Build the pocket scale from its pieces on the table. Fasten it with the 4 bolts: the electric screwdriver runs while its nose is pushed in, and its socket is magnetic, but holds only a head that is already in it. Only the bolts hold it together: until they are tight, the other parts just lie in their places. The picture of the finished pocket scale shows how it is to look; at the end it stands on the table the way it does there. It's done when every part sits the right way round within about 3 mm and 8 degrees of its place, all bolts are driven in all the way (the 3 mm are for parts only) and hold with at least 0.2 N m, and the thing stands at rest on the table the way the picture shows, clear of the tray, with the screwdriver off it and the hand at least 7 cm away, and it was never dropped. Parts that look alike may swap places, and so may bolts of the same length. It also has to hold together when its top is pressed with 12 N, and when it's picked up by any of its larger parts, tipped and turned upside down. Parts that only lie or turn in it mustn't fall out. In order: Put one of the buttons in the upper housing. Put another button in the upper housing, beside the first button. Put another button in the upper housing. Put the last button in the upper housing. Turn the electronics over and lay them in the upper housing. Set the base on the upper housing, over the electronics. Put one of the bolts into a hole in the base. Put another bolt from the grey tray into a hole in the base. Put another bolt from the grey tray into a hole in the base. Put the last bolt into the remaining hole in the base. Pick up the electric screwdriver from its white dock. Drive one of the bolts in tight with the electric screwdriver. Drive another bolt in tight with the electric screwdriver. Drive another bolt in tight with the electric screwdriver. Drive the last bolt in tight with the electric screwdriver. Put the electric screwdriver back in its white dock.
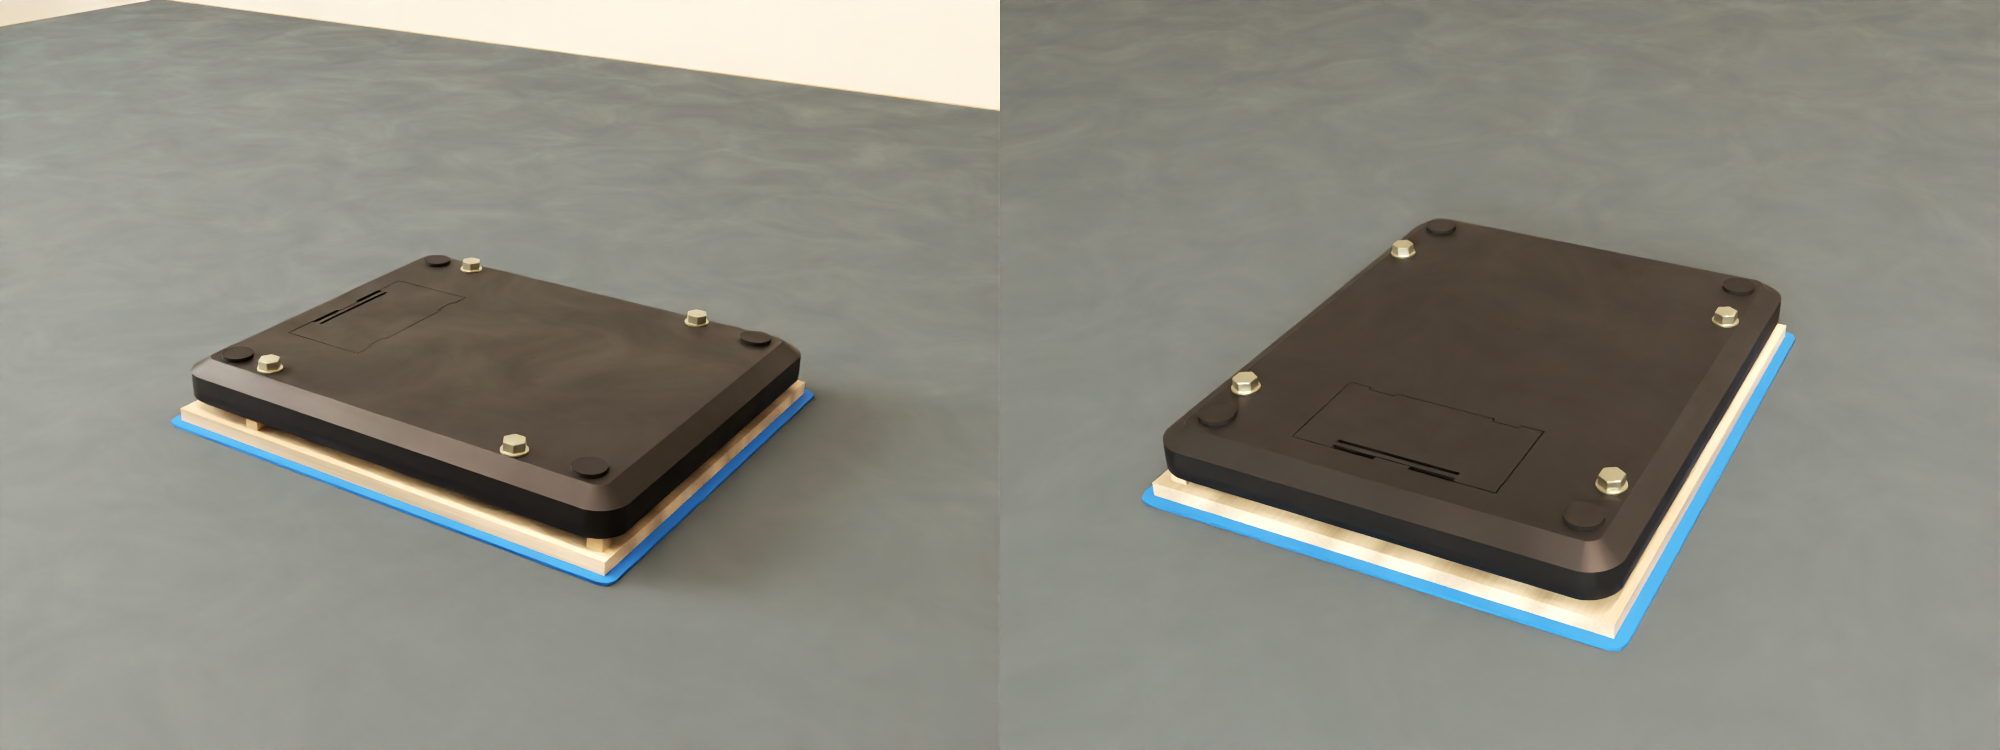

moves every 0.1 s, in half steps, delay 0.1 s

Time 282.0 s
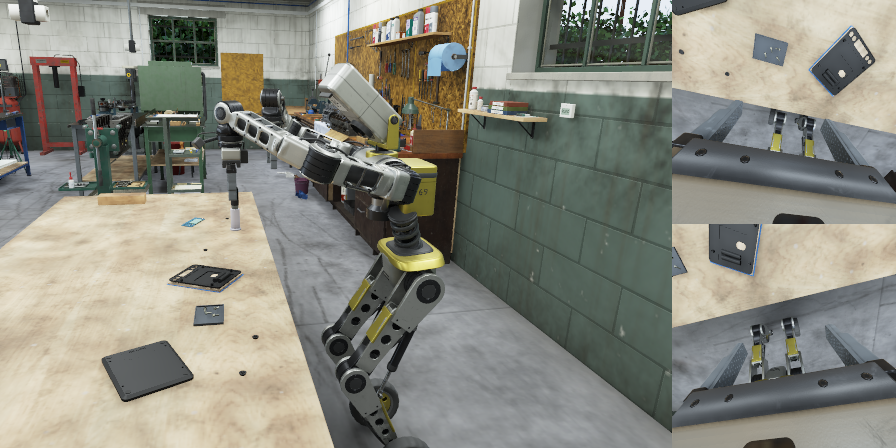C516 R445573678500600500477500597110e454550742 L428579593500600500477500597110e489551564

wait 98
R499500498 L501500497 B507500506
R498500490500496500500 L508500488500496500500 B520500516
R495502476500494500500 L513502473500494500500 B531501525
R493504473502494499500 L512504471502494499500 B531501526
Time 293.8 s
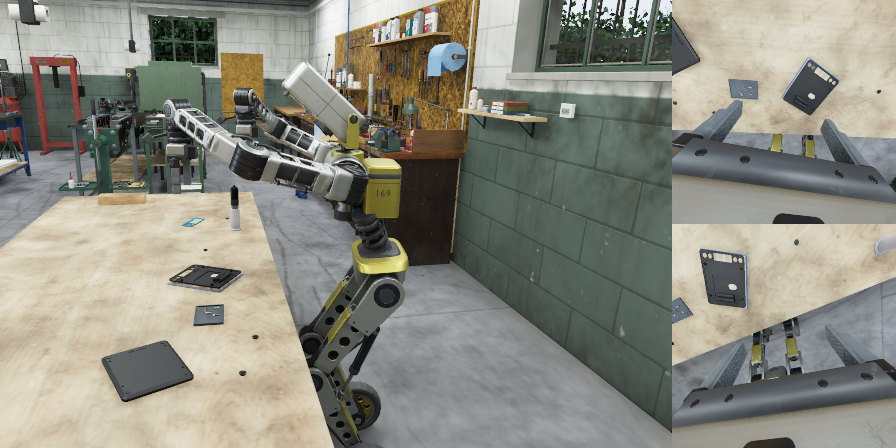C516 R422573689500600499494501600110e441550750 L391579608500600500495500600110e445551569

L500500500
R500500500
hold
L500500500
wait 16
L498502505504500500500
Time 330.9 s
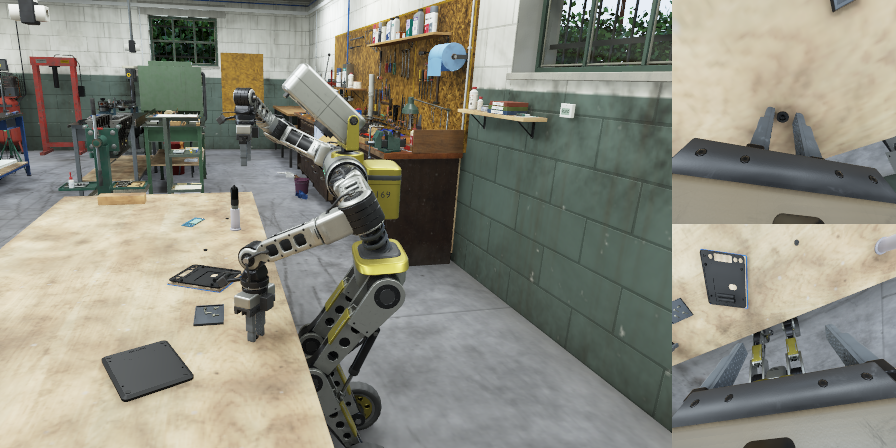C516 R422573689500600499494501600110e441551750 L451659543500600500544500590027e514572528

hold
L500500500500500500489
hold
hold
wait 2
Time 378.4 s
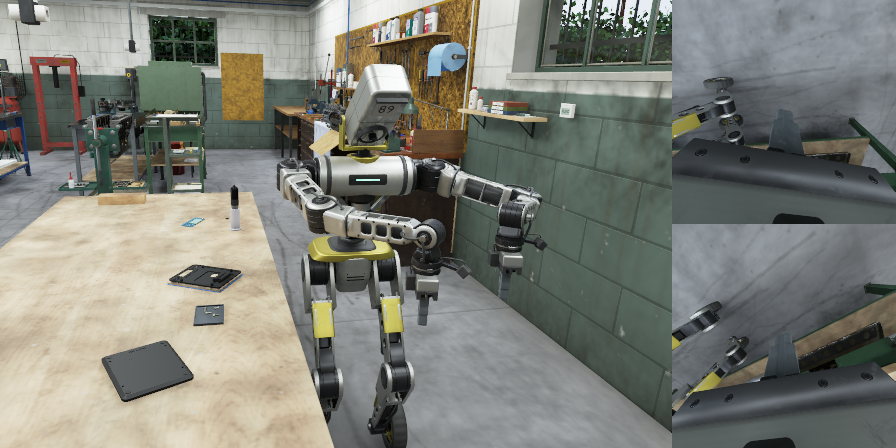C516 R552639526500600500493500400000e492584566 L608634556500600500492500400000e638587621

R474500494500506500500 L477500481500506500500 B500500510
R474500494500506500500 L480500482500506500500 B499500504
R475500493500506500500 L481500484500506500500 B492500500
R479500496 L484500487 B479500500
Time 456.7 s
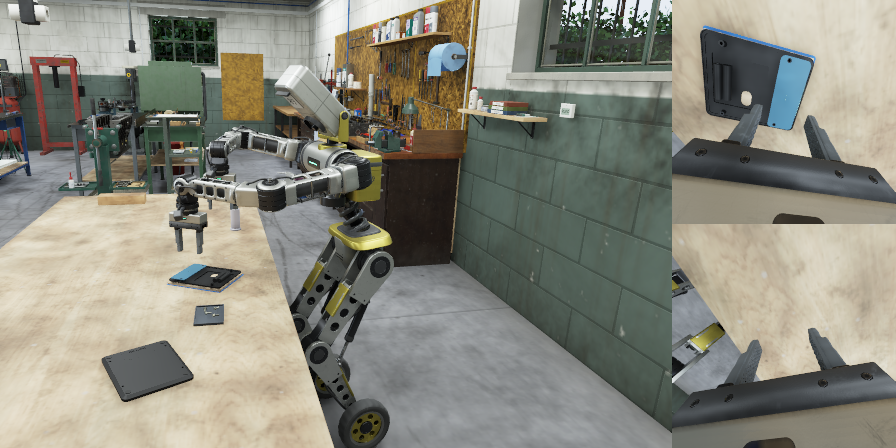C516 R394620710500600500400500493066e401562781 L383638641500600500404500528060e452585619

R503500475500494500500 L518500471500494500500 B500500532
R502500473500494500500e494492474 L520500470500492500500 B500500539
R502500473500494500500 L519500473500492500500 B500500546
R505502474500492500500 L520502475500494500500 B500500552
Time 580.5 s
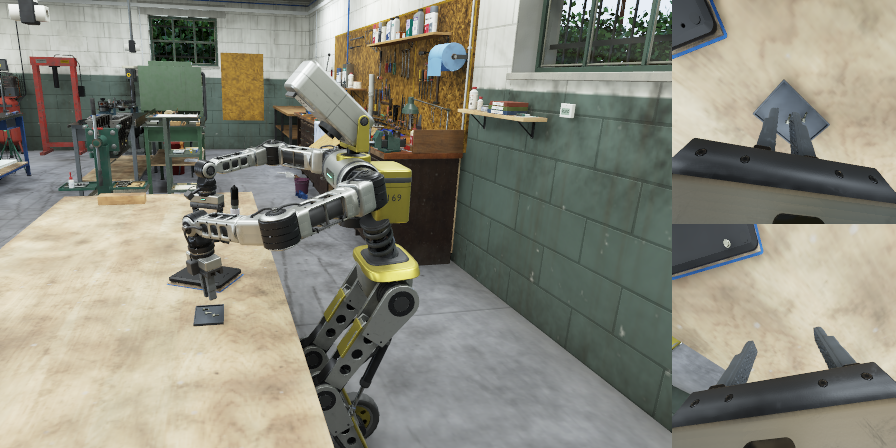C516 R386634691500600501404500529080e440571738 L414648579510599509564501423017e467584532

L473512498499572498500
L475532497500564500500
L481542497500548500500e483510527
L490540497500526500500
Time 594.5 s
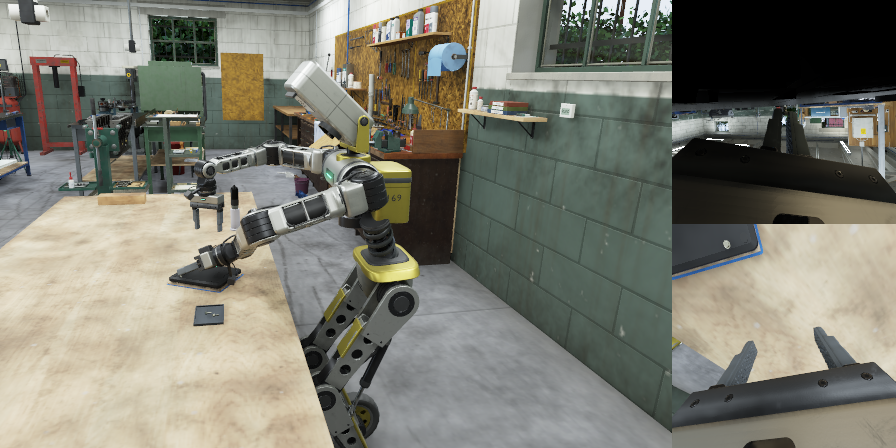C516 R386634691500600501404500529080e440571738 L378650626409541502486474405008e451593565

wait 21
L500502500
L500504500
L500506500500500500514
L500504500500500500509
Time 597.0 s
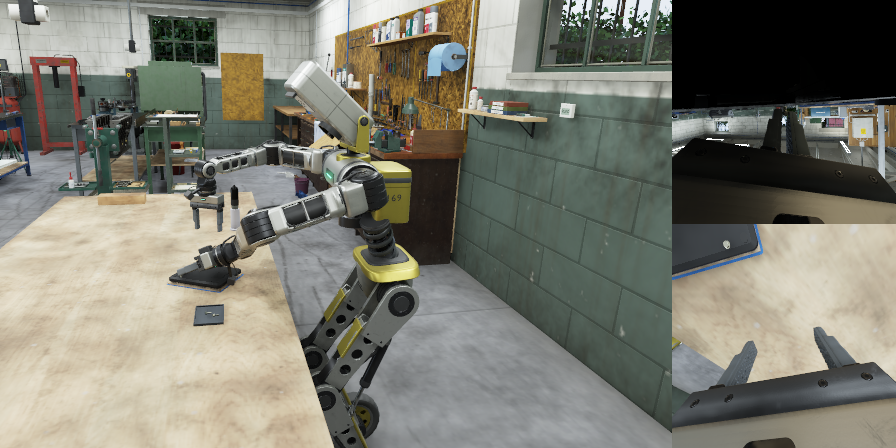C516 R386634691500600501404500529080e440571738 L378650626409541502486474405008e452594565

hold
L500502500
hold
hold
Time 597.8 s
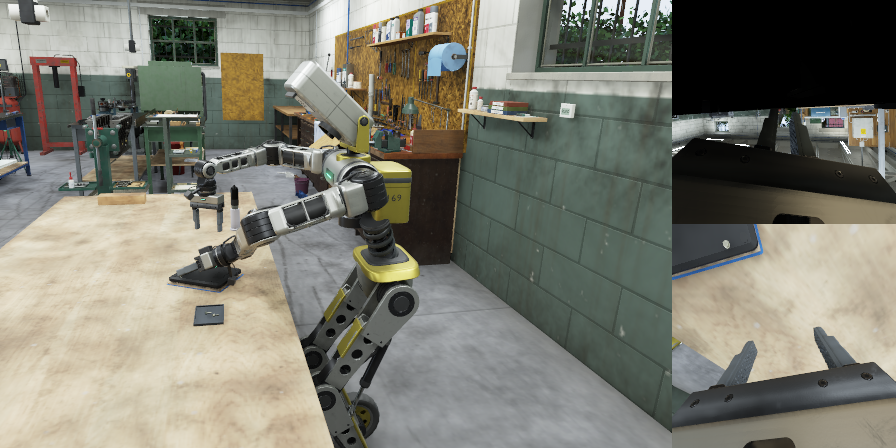C516 R386634691500600501404500529080e440571738 L379650626409541502486474404017e452594565

L506462467494480481500
L518472434493468468500
L529488406493460457500
L537496396497460450500
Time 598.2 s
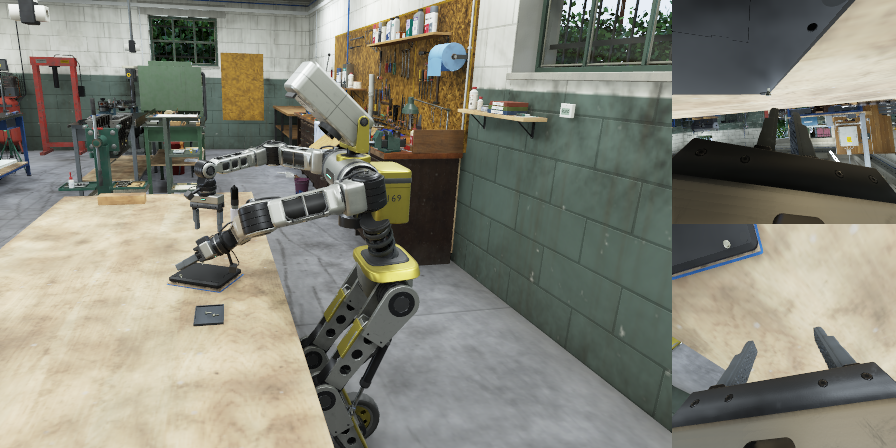C516 R386634691500600501404500529080e440571738 L380643618416553489496473404017e450586562

L545502399502460447500
L550504402506462446500
L556508406513464443500
L564512409521464442500
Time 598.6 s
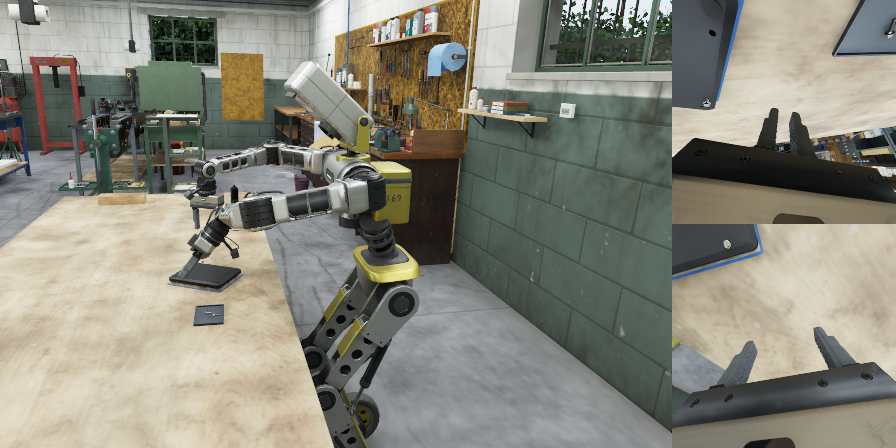C516 R386634691500600501404500529080e440571738 L388643599442576470511471405017e453580553

L569518415530466442500
L568522423541470442500
L559526437544474449500
L545536456539482464500
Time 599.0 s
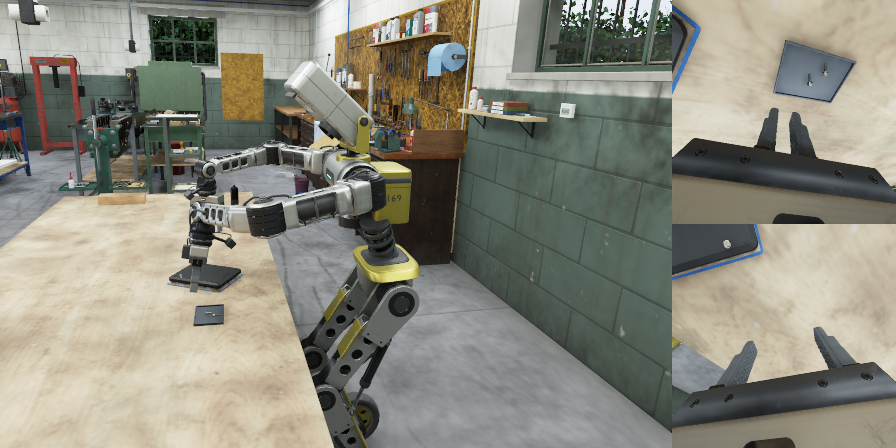C516 R386634691500600501404500529080e440571738 L404646579492598482525484405017e460581540

L530542473528488478500
L514540488516494487500
L504530498e501510502
L500516500502500499500
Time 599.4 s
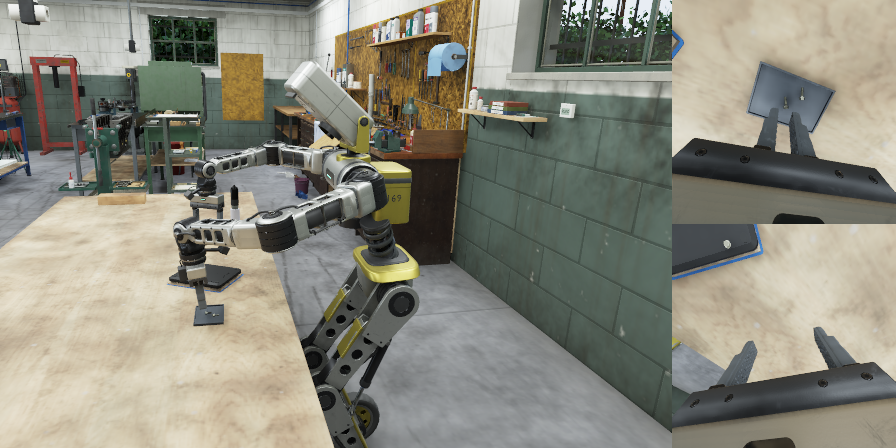C516 R386634691500600501404500529080e440571738 L410654572512599504533500406017e465587535

hold
hold
hold
hold
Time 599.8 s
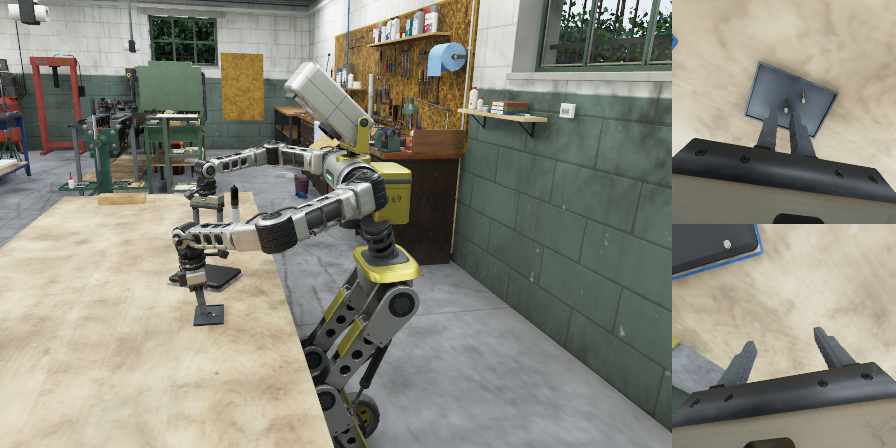C516 R386634691500600501404500529080e440572738 L410656572513599505533500406017e465587535

hold
hold
hold
hold
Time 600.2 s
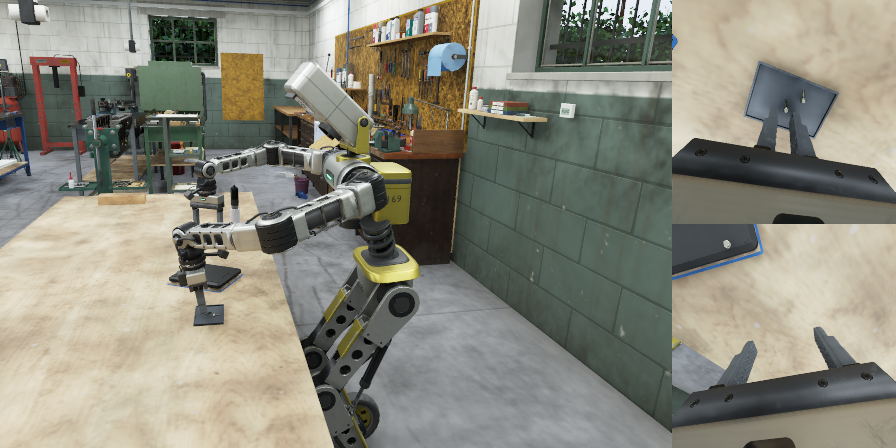C516 R386634691500600501404500529080e440572738 L410656572512599505533500406017e465587535

hold
hold
hold
hold
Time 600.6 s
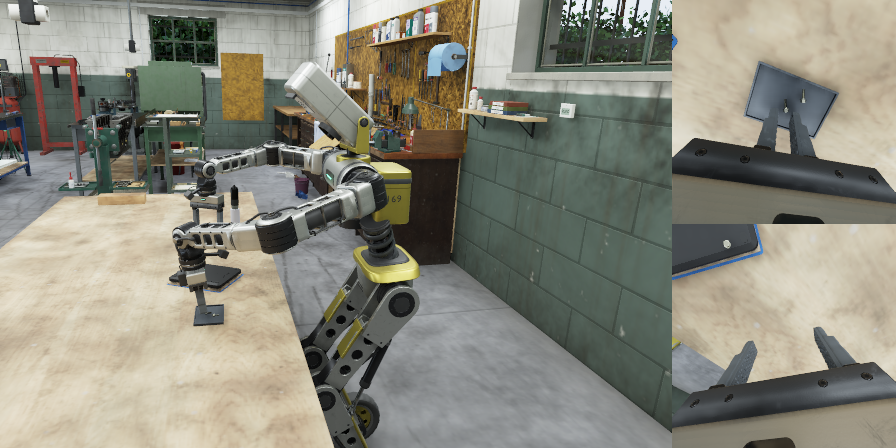C516 R386634691500600501404500529080e440572738 L410656572512599505533500406017e465587535

hold
hold
hold
hold
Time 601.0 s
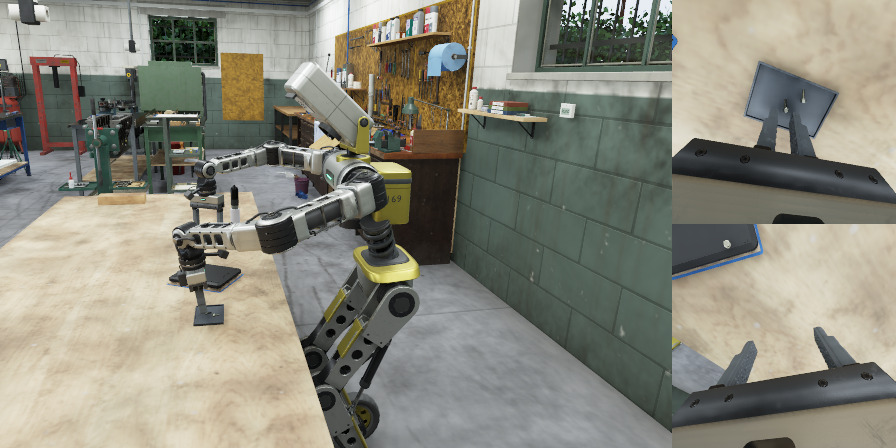C516 R386634691500600501404500529080e440572738 L410656572512599505533500406017e465587535

L500502500500498500500
L502508499
L502514499499498498500
L502516499
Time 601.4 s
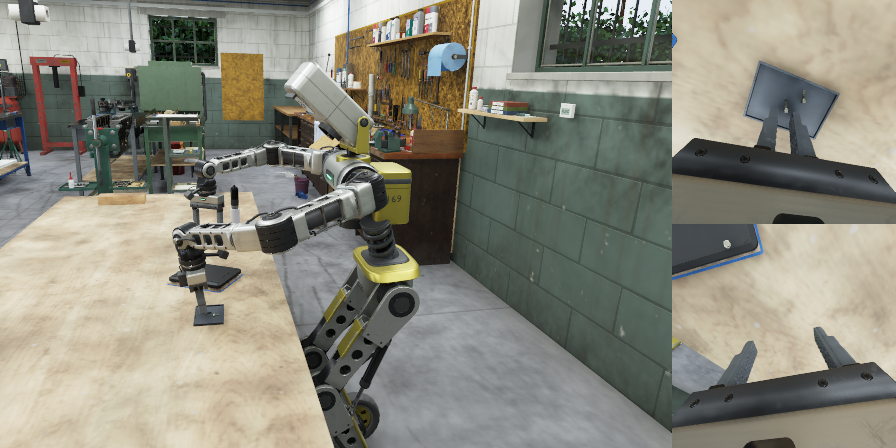C516 R386634691500600501404500529080e440572738 L411656572512599505534500406017e465588535

L503512501
L502506499
hold
L502504499500500500483
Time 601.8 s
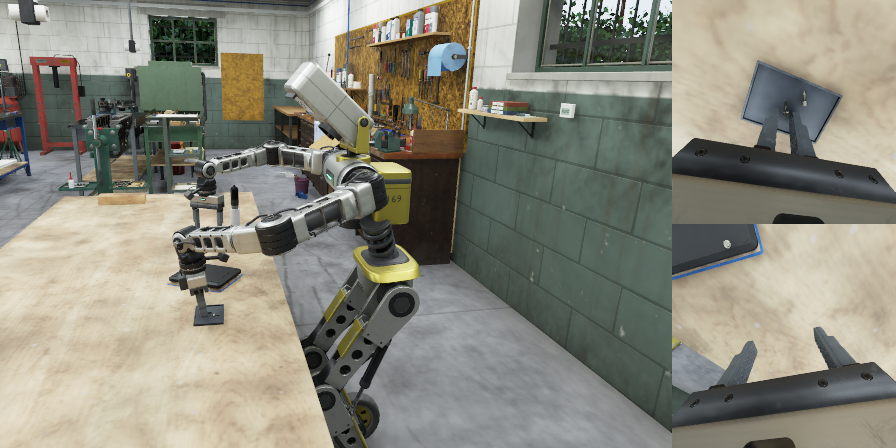C516 R386634691500600501404500529080e440572738 L411658572513599505535500406017e465589535

hold
hold
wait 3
L502502499
L502492499
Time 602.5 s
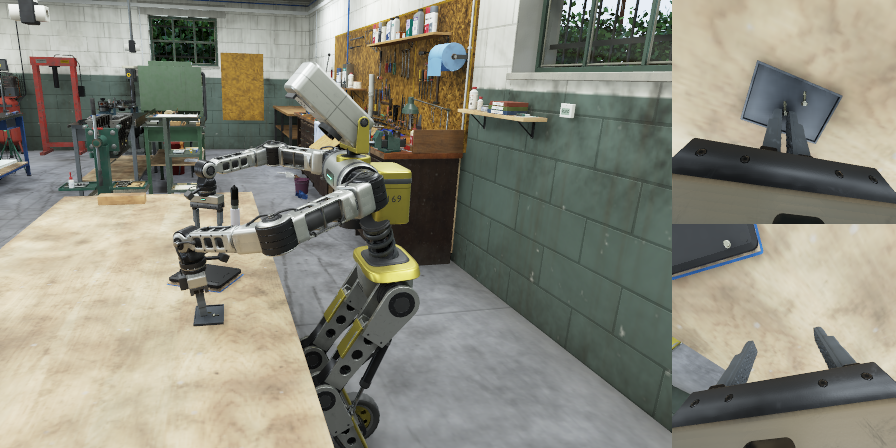C516 R386634691500600501404500529080e440572738 L411658572513599505535500406008e465589535

L502478499
L500476500
hold
hold
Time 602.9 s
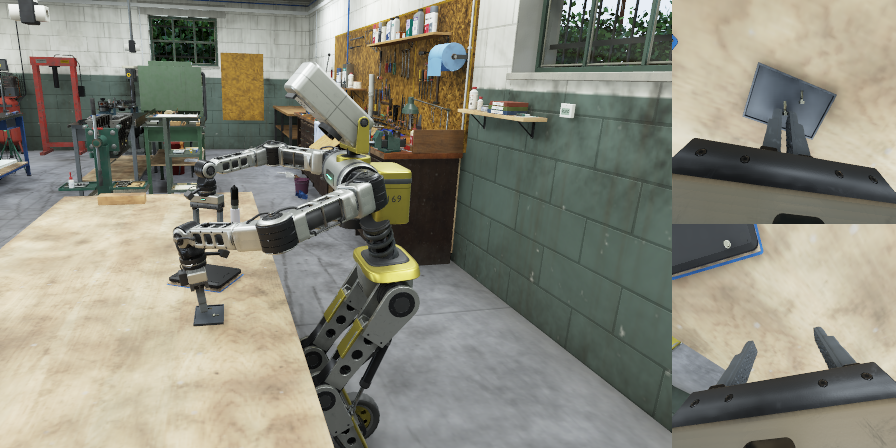C516 R386634691500600501404500529080e440572738 L411655572513599505535500406008e466587534

hold
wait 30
L498494501498500501500
L499474503492506506500
L498458516480516515500
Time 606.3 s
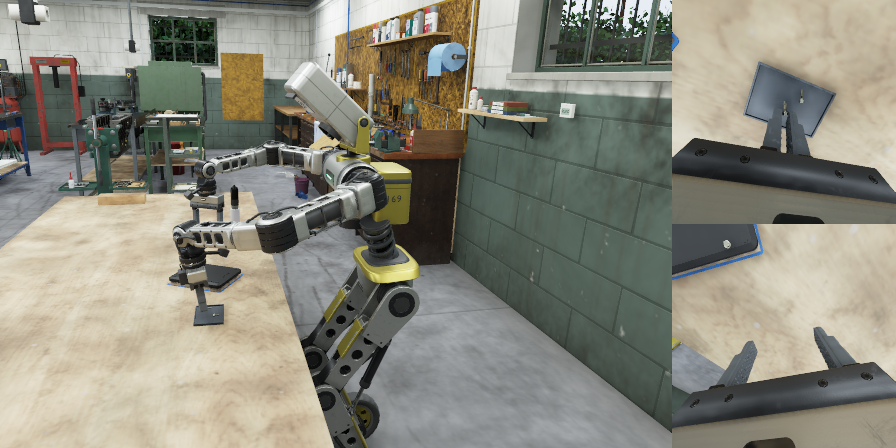C516 R386634691500600501404500529080e440572738 L411654572512599503534499406008e466587534

L497458545466528527500
L495466571459536536500
L494476591460542545500e460474549
L492482603468544550500
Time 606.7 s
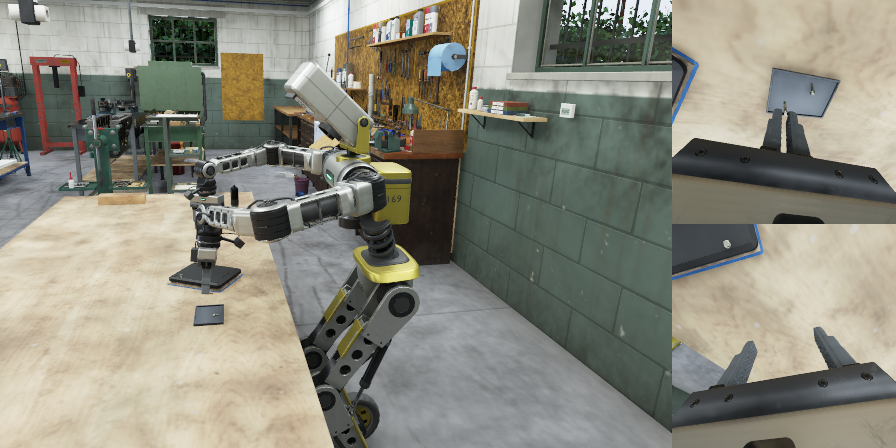C516 R386634691501600501404500529080e440572738 L410646583488597478515480403008e462582538

L492488607479544550500
L495490608489542548500
L495494610496542549500
L501496612503540549500
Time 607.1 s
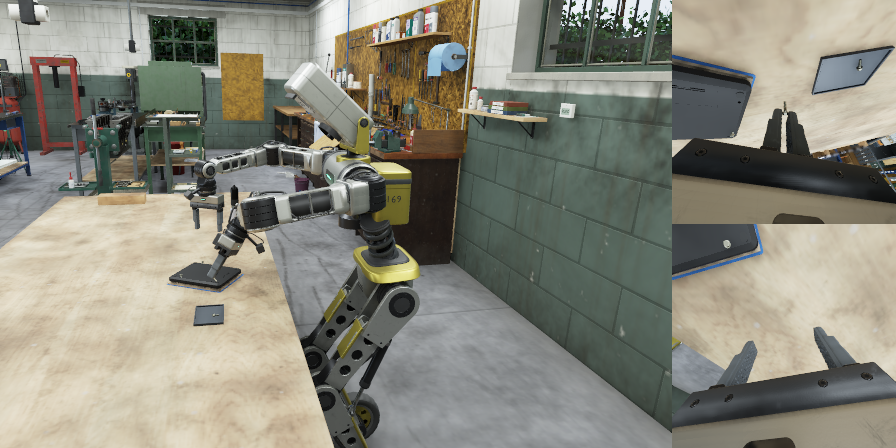C516 R386634691501600501404500529080e440572738 L409643606447581476494468405008e454580550

L507498616509540548500
L511496617513540547500
L515496617516540545500
L517498610520536544500
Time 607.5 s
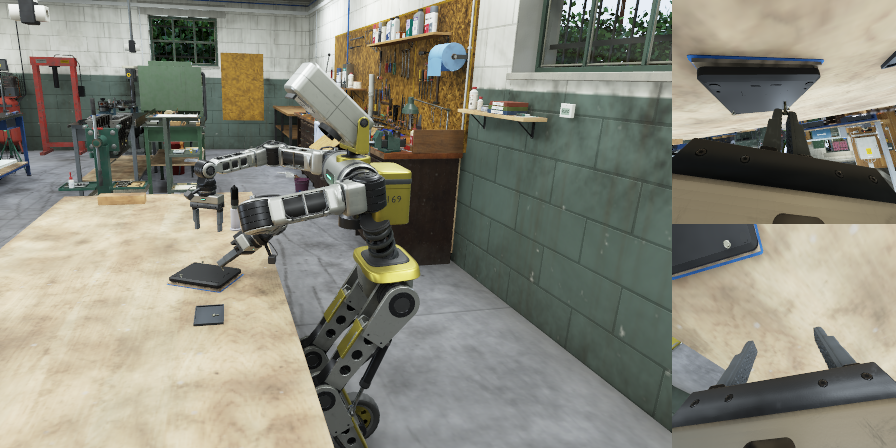C516 R386634691500600501404500529080e440572738 L410643630419558500478469407008e450585561

L515508589521530537500
L511518565518524527500
L507524532511516517500
L502524510506508508500
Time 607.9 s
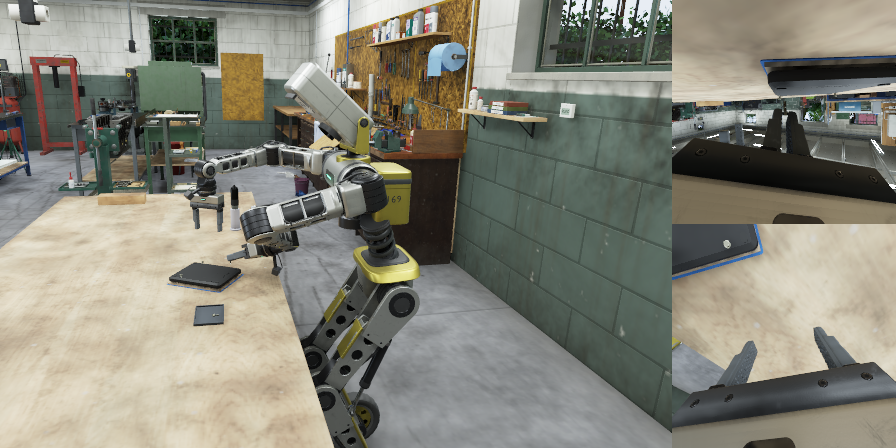C516 R386634691500600501404500529080e440572738 L413645648410536524466475409008e450593570

L500514500502504504500
hold
hold
hold
hold
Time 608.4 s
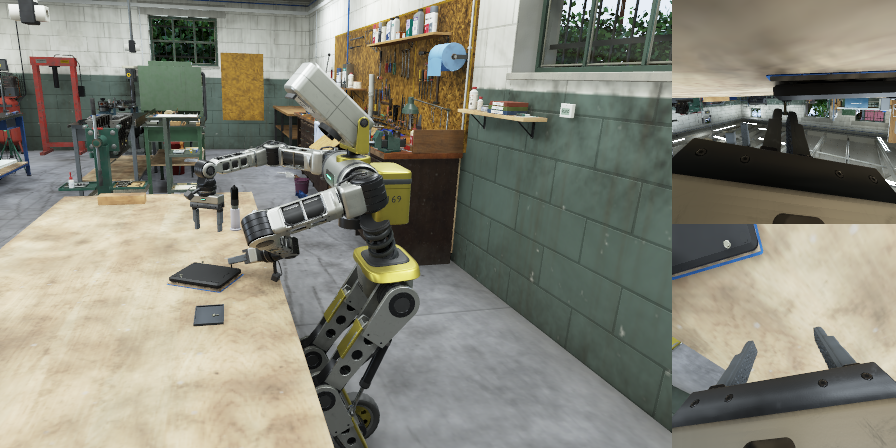C516 R386634691500600501404500529080e440572738 L414648648410533527464476410008e451596571

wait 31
L500502500501500502500
L497504499502500504500
L497504499
L500504500
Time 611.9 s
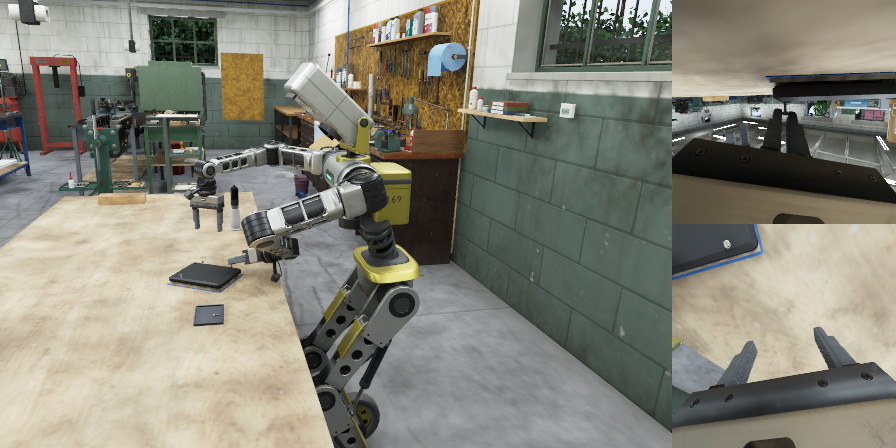C516 R386634691500600501404500529080e440572738 L414648648409532527464476410008e451596571

L500506500
L500510500
hold
L500510500501500497500
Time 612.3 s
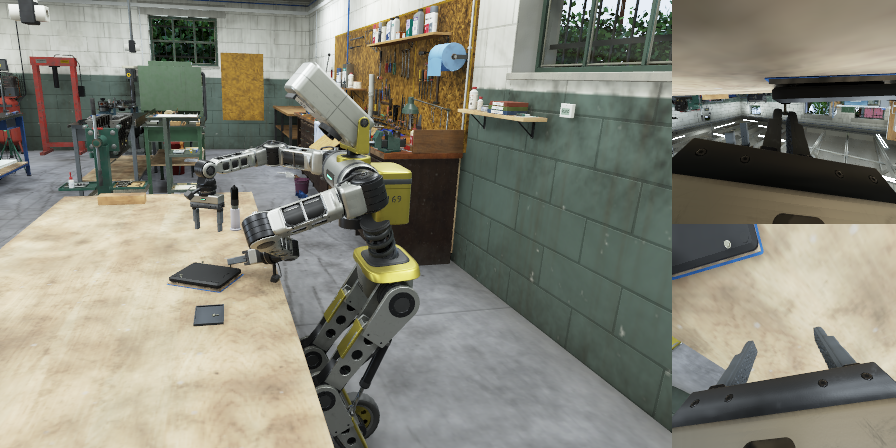C516 R386634691500600501404500529080e440572738 L413648648409530527465475410008e451597571

hold
hold
hold
hold
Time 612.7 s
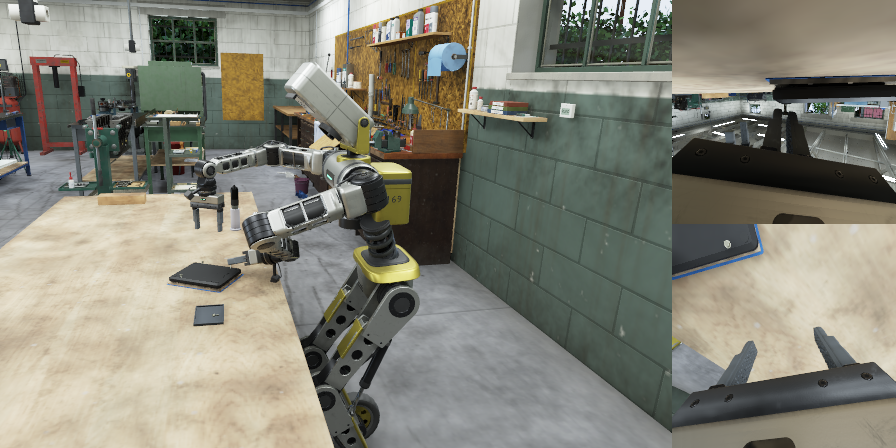C516 R386634691500600501404500529080e440572738 L413648648409530527465476409008e451597571

L499508498
L499504498
L498502496
hold
L501502497
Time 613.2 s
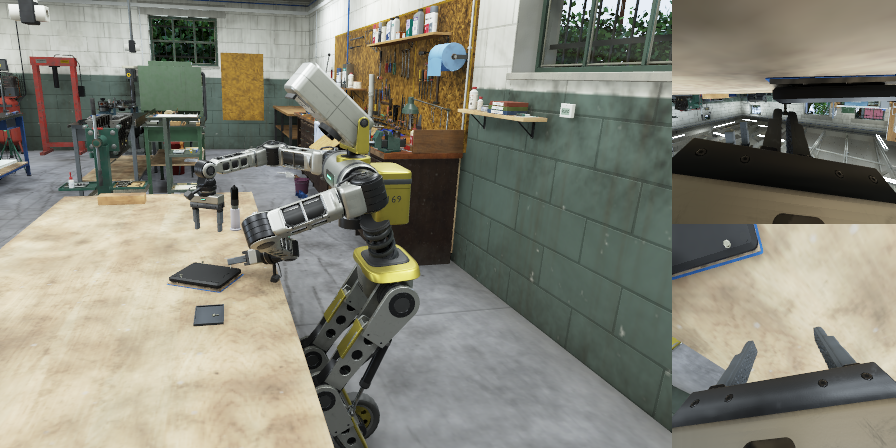C516 R386634691500600501404500529080e440572738 L413648648409531528465476410008e451597570

L504502498
hold
L503502501
L501504502
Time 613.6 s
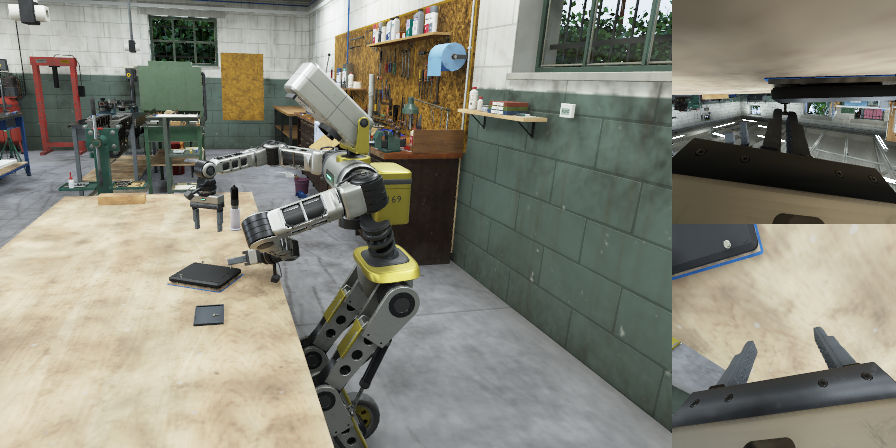C516 R386634691500600501404500529080e440572738 L413648647409531527465476409008e451597570

L500504504
hold
L498502501
L497500497
hold
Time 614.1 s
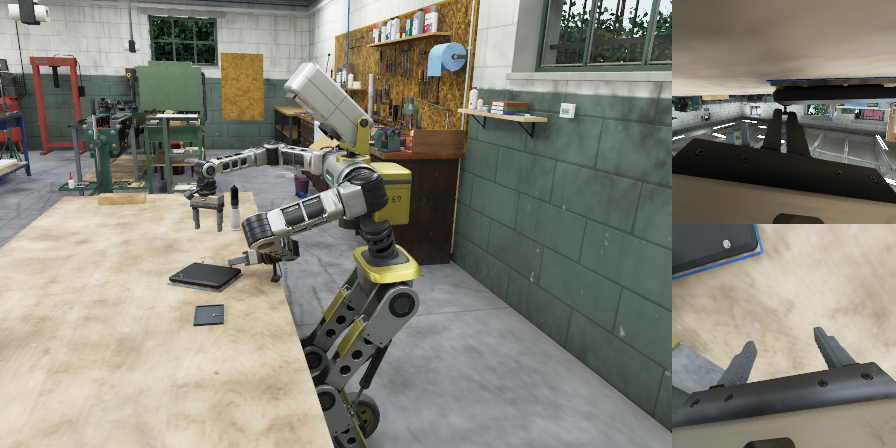C516 R386634691500600501404500529080e440572738 L413649648409531527465476410008e451597571

hold
L499500498
L499504498
L499506498
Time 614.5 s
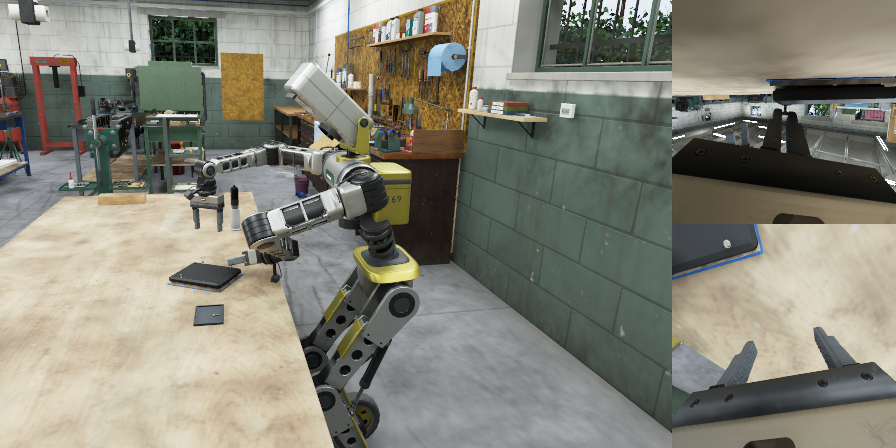C516 R386634691500600501404500529080e440572738 L413649648409531528464477410008e451597570

L499506498
hold
hold
hold
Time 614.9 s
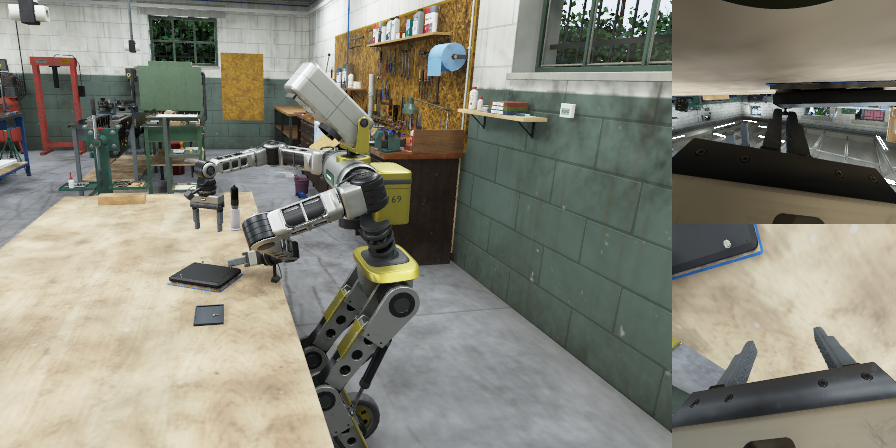C516 R386634691500600501404500529080e440572738 L413650648409531528464476410008e451598570

hold
hold
hold
hold
L499500498
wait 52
L499502498
L500504500498498501515
L500504500498498501509
L500502500500500500500
hold
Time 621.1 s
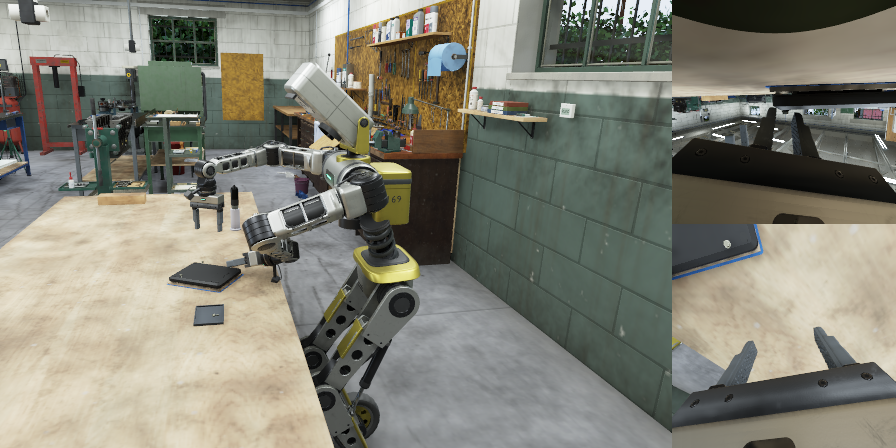C516 R386634691500600501404500529080e440572738 L413650648409531527465476409023e451598571

L500500500
hold
hold
L500492500
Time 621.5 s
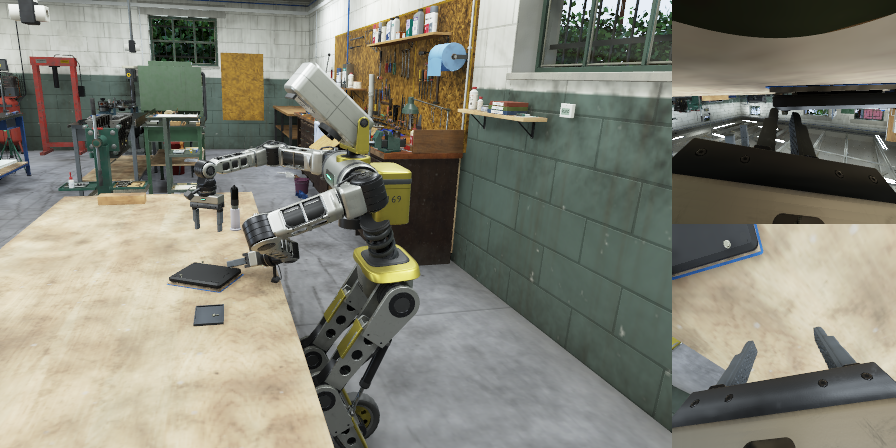C516 R386634691500600501404500529080e440572738 L413650648409531527465476409017e451598571

L501484497497498499500
L499470487491490493500
L494462470483482485500e488458498
L487468436474472474500
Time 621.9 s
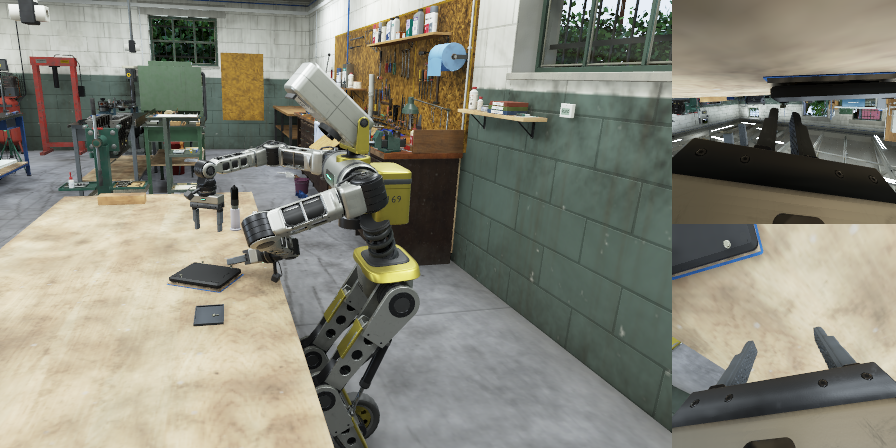C516 R386634691500600501404500529080e440572738 L414648647409532525466475409017e451596571

L484484403469464465500
L485496385469460461500
L490500381474460457500
L498502380479460454500
